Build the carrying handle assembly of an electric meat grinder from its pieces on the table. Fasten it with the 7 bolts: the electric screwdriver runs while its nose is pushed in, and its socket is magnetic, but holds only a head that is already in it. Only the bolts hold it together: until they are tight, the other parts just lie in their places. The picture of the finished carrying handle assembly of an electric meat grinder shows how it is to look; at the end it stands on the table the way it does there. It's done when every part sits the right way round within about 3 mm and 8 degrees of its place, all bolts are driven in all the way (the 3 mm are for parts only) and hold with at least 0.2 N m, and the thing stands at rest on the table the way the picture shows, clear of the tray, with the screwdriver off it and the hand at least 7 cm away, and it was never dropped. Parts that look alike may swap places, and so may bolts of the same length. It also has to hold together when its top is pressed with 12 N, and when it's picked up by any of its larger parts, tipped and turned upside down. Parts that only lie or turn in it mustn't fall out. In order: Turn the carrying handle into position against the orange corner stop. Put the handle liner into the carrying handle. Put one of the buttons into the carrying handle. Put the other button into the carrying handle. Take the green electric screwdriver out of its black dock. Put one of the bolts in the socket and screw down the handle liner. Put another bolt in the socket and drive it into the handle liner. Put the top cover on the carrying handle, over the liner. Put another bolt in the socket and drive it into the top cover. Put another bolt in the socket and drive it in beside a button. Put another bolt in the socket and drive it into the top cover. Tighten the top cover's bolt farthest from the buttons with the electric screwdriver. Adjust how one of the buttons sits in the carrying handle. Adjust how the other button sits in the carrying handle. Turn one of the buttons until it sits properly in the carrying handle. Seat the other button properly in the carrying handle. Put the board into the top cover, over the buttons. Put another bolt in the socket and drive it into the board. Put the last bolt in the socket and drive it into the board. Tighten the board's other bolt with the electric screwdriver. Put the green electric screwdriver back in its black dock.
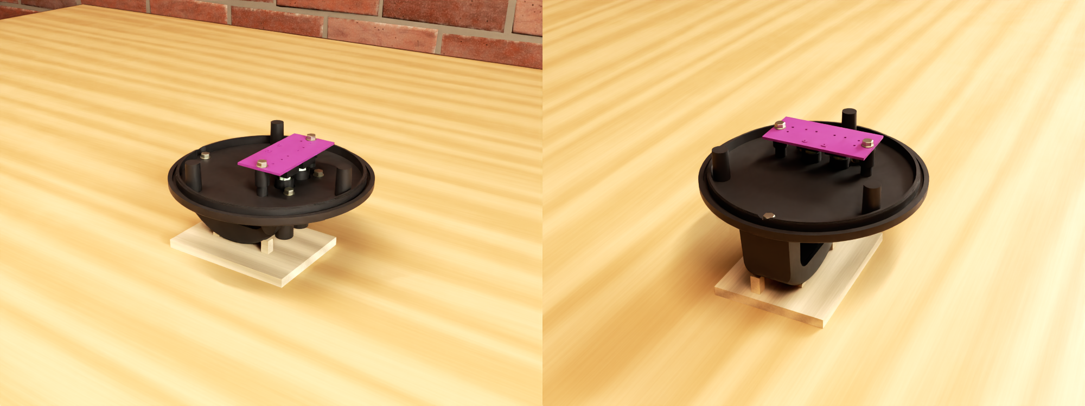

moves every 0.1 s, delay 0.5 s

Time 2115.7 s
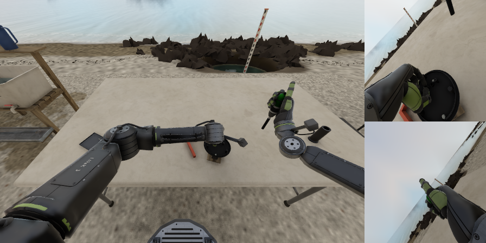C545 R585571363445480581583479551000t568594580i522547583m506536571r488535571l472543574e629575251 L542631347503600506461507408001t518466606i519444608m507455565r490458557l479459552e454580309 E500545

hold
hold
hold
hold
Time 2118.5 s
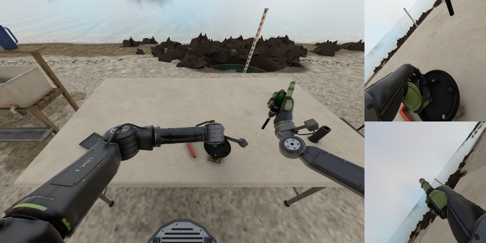C545 R585571363445480581583479551000t568594580i522547583m506536571r488535571l472543574e629575251 L541631346503600506461507408001t518466607i519444608m507455565r490458557l479459552e454580308 E500545

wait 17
L499498500
Li500504498
L500498500
L499498500t500495498
L499498500
hold
L499499500t500496498
Li501505497
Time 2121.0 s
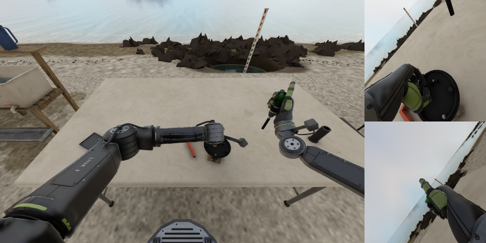C545 R585571363445480581583479551000t568594580i522547583m506536571r488535571l472543574e629575251 L542631347503600506460507408001t518466607i519444608m507455565r490458557l479459552e454580308 E500545

hold
hold
hold
hold
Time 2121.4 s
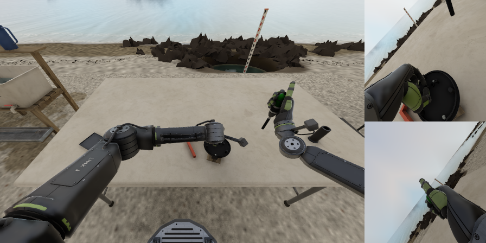C545 R585571363445480581583479551000t568594580i522547583m506536571r488535571l472543574e629575251 L542630347503600506460507408001t518465607i518444609m507455565r490458557l479459552e454580309 E500545

hold
hold
hold
hold
hold
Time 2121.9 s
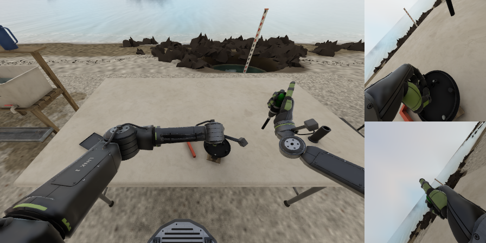C545 R585571363445480581583479551000t568594580i522547583m506536571r488535571l472543574e629575251 L542631347503600506461507408001t518466607i519444608m507455565r490458557l479459552e454580309 E500545

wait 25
Lt499496498
hold
hold
hold
hold
hold
hold
hold
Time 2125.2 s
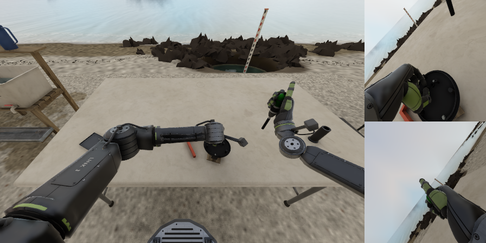C545 R585571363445480581583479551000t568594580i522547583m506536571r488535571l472543574e629575251 L542631347503600506461507408001t517466607i519444608m507455565r490458557l479459552e454580309 E500545

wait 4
L499499500500499500500t500496498
L499499500500498500500
L499499499500497500500
L499500499500497500500
L499500499500497500500
L499499499500497500500
L499499499500497500500
L499499499500497500500
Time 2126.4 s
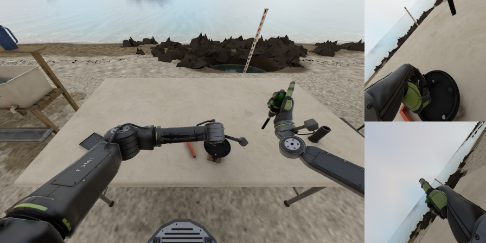C545 R585571363445480581583479551000t568594580i522547583m506536571r488535571l472543574e629575251 L542631347502600506463507407001t517466606i519444608m507455565r490458557l479459552e454580308 E500545

hold
L499499499501498500500
L499499499501497500500
L499498499500497500500
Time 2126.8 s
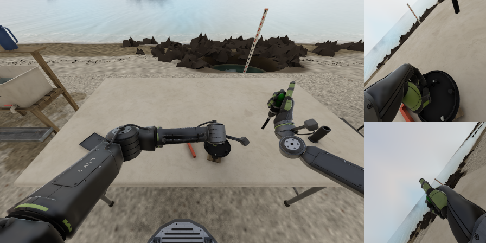C545 R585571363445480581583479551000t568594580i522547583m506536571r488535571l472543574e629575251 L541631347502600506467506406001t517466606i519444608m507455565r490458557l479459552e456580308 E500545

L499498499500497499500
L499499498500497499500
hold
Lt500495498
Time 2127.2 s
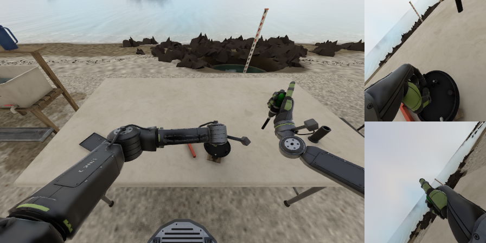C545 R585571363445480581583479551000t568594580i522547583m506536571r488535571l472543574e629575251 L541631347502600507471507405001t517466606i519444608m507455565r490458557l479459552e457581308 E500545

hold
hold
hold
hold
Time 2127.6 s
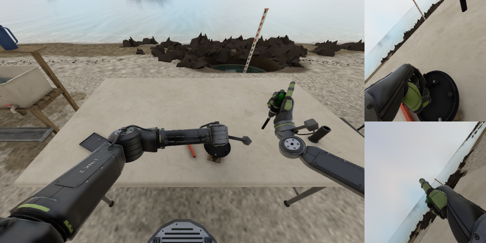C545 R585571363445480581583479551000t568594580i522547583m506536571r488535571l472543574e629575251 L541631347502600507474507404001t517466607i519444608m507455565r490458557l479459552e457581308 E500545

hold
hold
hold
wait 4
Li501504498
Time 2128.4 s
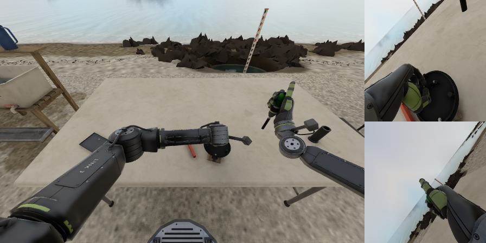C545 R585571363445480581583479551000t568594580i522547583m506536571r488535571l472543574e629575251 L541631347502600507474507404001t517466607i519444608m507455565r490458557l479459552e457581307 E500545

hold
Lt501495498
hold
hold
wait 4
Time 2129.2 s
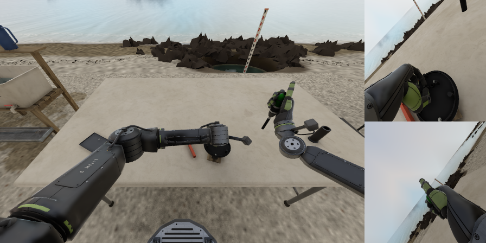C545 R585571363445480581583479551000t568594580i522547583m506536571r488535571l472543574e629575251 L541631347502600507474507404001t517466607i519444608m507455565r490458557l479459552e457581308 E500545

hold
hold
hold
hold
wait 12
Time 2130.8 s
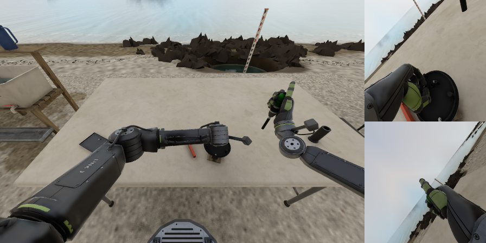C545 R585571363445480581583479551000t568594580i522547583m506536571r488535571l472543574e629575251 L541631347502600507474507404001t517466607i519444608m507455565r490458557l479459552e457581308 E500545

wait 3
L499499499500499500500
L499499500500498500500
L499499500500497500500
L499498499500497500500
L499498499500497500500
L499499499501497500500
L499499499501497500500
L499499499500498500500
L500498499500498500500
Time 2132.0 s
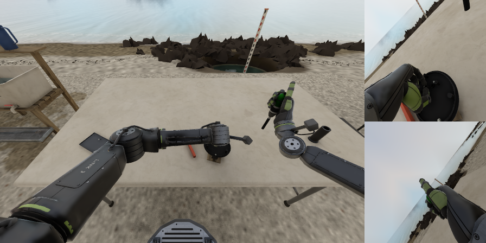C545 R585571363445480581583479551000t568594580i522547583m506536571r488535571l472543574e629575251 L541631347502600506478507403001t517466607i519444609m507455565r490458557l479459552e458581307 E500545

L499498499500497500500e505496500
L499498499500497500500
L499498499500497500500
L499499499500497500500
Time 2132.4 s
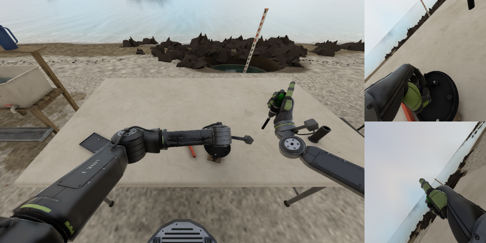C545 R585571363445480581583479551000t568594580i522547583m506536571r488535571l472543574e629575251 L541631347501600507482507402001t517466607i519444609m507455565r490458557l479459552e459581307 E500545

L499499499500497500500
hold
hold
hold
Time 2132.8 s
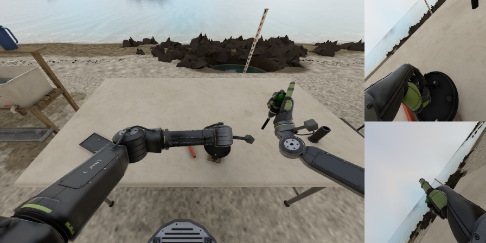C545 R585571363445480581583479551000t568594580i522547583m506536571r488535571l472543574e629575251 L541631347501600507486507401001t518465607i519444609m507455565r490458557l479459552e461581307 E500545

hold
hold
hold
hold
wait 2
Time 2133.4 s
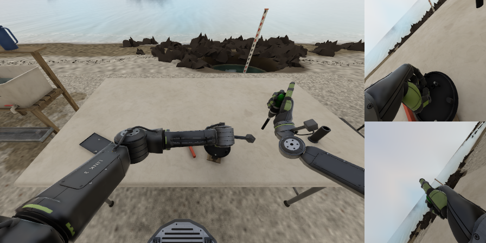C545 R585571363445480581583479551000t568594580i522547583m506536571r488535571l472543574e629575251 L541631347501600507489507401001t518465607i519444609m507455565r490458557l479459552e461581307 E500545

hold
hold
hold
hold
hold
Lt501495498
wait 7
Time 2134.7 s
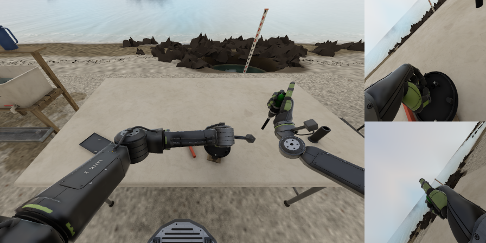C545 R585571363445480581583479551000t568594580i522547583m506536571r488535571l472543574e629575251 L541631347501600507489507401001t518465607i519444609m507455565r490458557l479459552e461581307 E500545

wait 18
L499499500
L499500500
L499501499
L499501498
L499501499
L499501499
hold
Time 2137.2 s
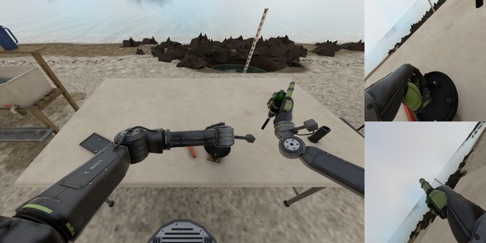C545 R585571363445480581583479551000t568594580i522547583m506536571r488535571l472543574e629575251 L541631347501600507489507401001t518465607i519444609m507455565r490458557l479459552e462581307 E500545

L499500499
Lt501495497
L499500499
hold
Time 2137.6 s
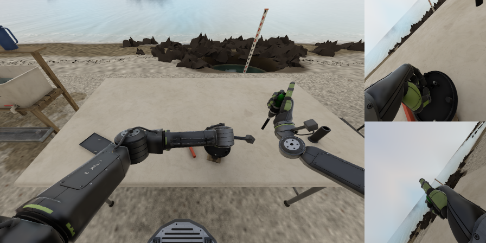C545 R585571363445480581583479551000t568594580i522547583m506536571r488535571l472543574e629575251 L541632347501600507489507401001t518465607i519444609m507455565r490458557l479459552e462582306 E500545

hold
hold
hold
hold
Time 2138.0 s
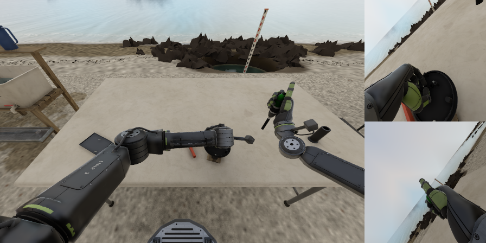C545 R585571363445480581583479551000t568594580i522547583m506536571r488535571l472543574e629575251 L541633347501600507489507401001t518465607i519444609m507455565r490458557l479459552e462582306 E500545

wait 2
Lt501496498
hold
Lt500498499i500502499
Lt500501500i500499500
Lt500503501i500497500
Lt500505500i500496500
Lt500502500i500495500m500501503r500500502l500500502
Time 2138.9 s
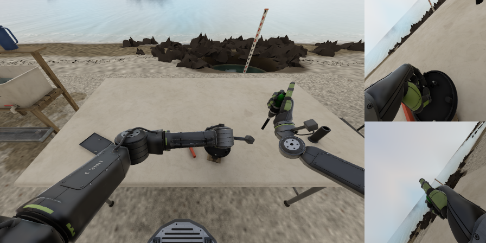C545 R585571363445480581583479551000t568594580i522547583m506536571r488535571l472543574e629575251 L541633347501600507489507401001t518465607i519444608m507455565r490458557l479459552e462582306 E500545

Li499497500m500501505r500501504l500500503
Lt499499500m500500506l500501503
Lm500500506
Lr500500502l500500502
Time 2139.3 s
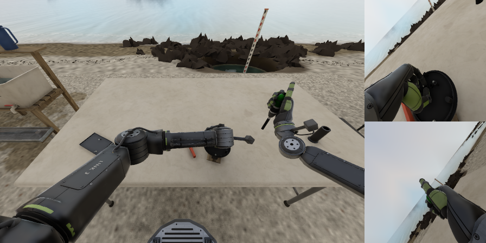C545 R585571363445480581583479551000t568594580i522547583m506536571r488535571l472543574e629575251 L541633347501600507489507401003t518467607i519442608m507455565r490458557l479459552e462582306 E500545

Lr500500502l500500503
Lr500500502l500500502
Lm499500501r500500502l500500502
Lr500500502
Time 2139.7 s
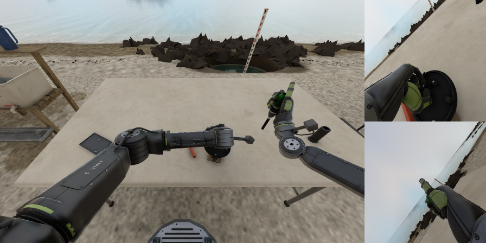C545 R585571363445480581583479551000t568594580i522547583m506536571r488535571l472543574e629575251 L541633347501600507489507401006t518468607i518439608m507456570r490459561l478460555e462582306 E500545

Lm500500501r500500502
Lr500501502l501501501
hold
hold
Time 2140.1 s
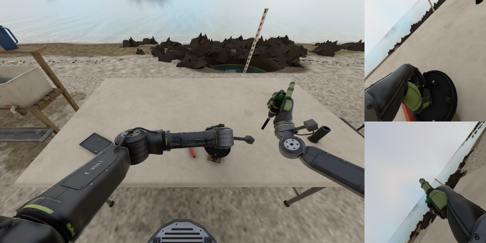C545 R585571363445480581583479551000t568594580i522547583m506536571r488535571l472543574e629575251 L541633347501600507489507401006t517468607i518438608m506457574r490459565l478460559e462582306 E500545

hold
L499498499
L499497499
L499495499500499500500
L499495499500495500500
L500496498500490500500
L499498498500486500500
L499499498501485500500
L499500499501486500500
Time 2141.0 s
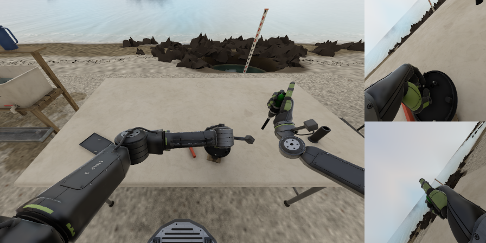C545 R585571363445480581583479551000t568594580i522547583m506536571r488535571l472543574e629575251 L541632347500600507489507401006t517468607i518438608m507457574r490460566l479461560e462582306 E500545

L499499499500489500500
hold
hold
hold
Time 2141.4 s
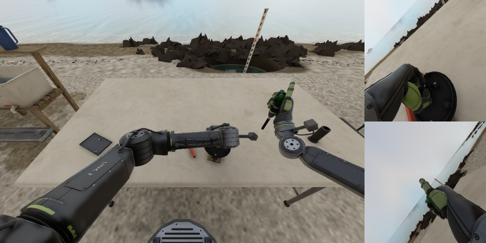C545 R585571363445480581583479551000t568594580i522547583m506536571r488535571l472543574e629575251 L541632347499600507508507401006t517468607i518438608m507457574r490460566l479461560e467582305 E500545

hold
hold
hold
hold
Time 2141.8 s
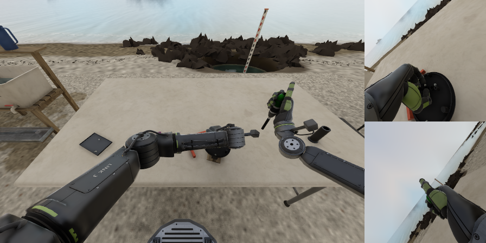C545 R585571363445480581583479551000t568594580i522547583m506536571r488535571l472543574e628575251 L541632347498600507517507402006t517468607i518438608m507457574r490460566l479461560e470582304 E500545

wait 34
L499499499
L500499499
L500500499
L500501498
L499501499
L499500499
L499500499
L499500499
L499500499
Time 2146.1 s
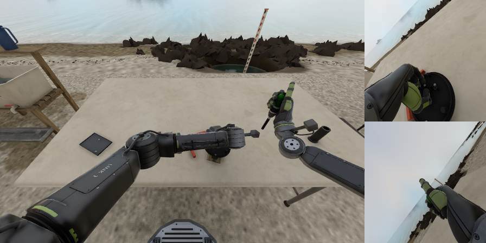C545 R585571363445480581583479551000t568594580i522547583m506536571r488535571l472543574e629575251 L542632347498600507517507402006t517468607i518438608m507457574r490460566l479461560e470583303 E500545

hold
hold
hold
hold
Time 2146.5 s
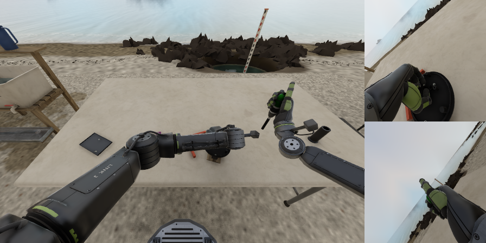C545 R585571363445480581583479551000t568594580i522547583m506536571r488535571l472543574e629575251 L542633347499600507517507402006t517468607i518438608m507457574r490460566l479461560e471583303 E500545

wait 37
Lt500495500i501506500
hold
Li501506500
Lt500501500i500501499
Lt500500498i500503497m500500499r500500499l500500499
Lt501498498i501504497m500500497r500500497l500500497
hold
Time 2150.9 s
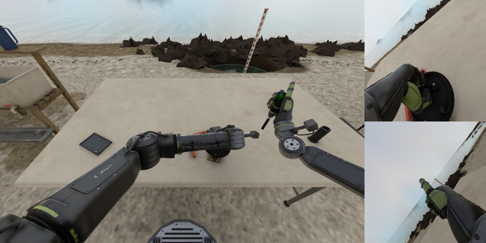C545 R585571363445480581583479551000t568594580i522547583m506536571r488535571l472543574e629575251 L542633347498600507517507402002t517466607i518441609m507457574r490460566l479461560e471583303 E500545

Lt501496498i501504498m500500497r500500497l501500497
Lm500500497r500500497l501499498
Lt500496498m500500497r500500497l501499498
Lm500500497r500500497l500500498
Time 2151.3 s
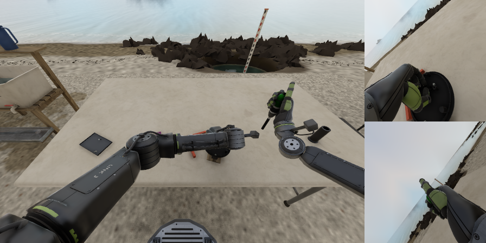C545 R585571363445480581583479551000t568594580i522547583m506536571r488535571l472543574e629575251 L542633347498600507517507402001t517466606i519444608m507457574r490460566l479461559e471583303 E500545

Lm500500497l500500498
Lm500500497r500499498
Ll500499499
Lm500499498l500499499
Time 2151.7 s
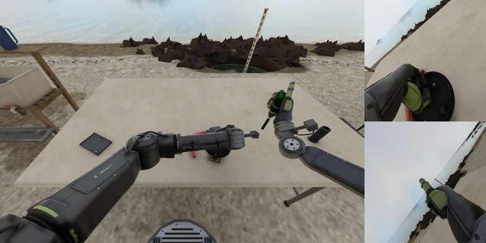C545 R585571363445480581583479551000t568594580i522547583m506536571r488535571l472543574e629575251 L542633347498600507517507402001t518466606i519444608m507456570r490460562l479460556e471583303 E500545

Lr499499499
hold
L499498499i500504499r500499499
L499497499r500499499
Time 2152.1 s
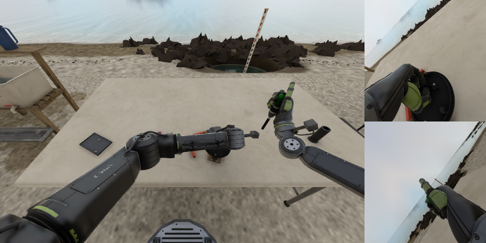C545 R585571363445480581583479551000t568594580i522547583m506536571r488535571l472543574e629575251 L542633347498600507517507402001t518466606i519444608m507456565r490459559l479459553e470583303 E500545

L499496499
hold
L499496499
hold
L499497499
L498497499
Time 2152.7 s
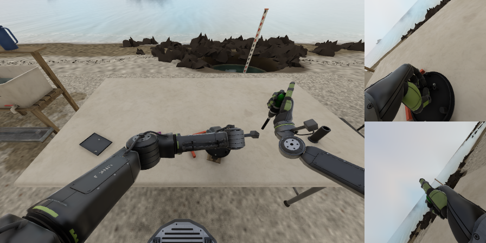C545 R585571363445480581583479551000t568594580i522547583m506536571r488535571l472543574e629575251 L542633347499600507517507402001t518466606i518444609m507455564r490458558l479459552e470583303 E500545

hold
Li501505497
hold
hold
